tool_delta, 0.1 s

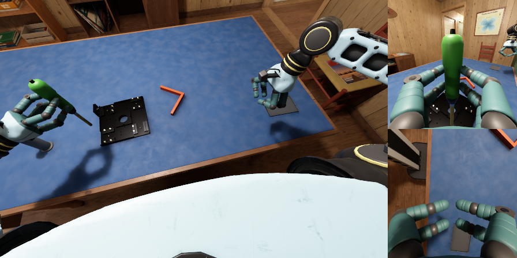R 225 418 312, -25 97 -8, -32 0 95, 9, tips 19 -13 109, 19 13 109, -19 13 109, -19 -13 109. L -393 350 259, 62 0 78, 78 0 -62, 22, tips 18 19 130, 19 -19 130, -19 -19 131, -19 19 131. Base. Camera 1369, 0 90 44, 100 0 0

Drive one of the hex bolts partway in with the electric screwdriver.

R500500500500500500499t500500500i500499500m500500500r500500500 L455490509500499501485t500475489i500541471m500542471r500459474 B500500500
